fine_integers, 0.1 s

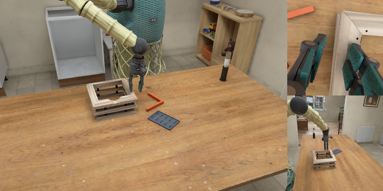R 662 -364 130, 5 -12 -99, -32 -94 10, 38. Base. Camera 1705 -863 816, -74 39 -54, 46 89 1
66230,-36360,13036,29871,-4847,983,3838,0,0,0

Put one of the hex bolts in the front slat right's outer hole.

69061,-34338,12186,28355,-7108,2270,3345,-6,3,-4
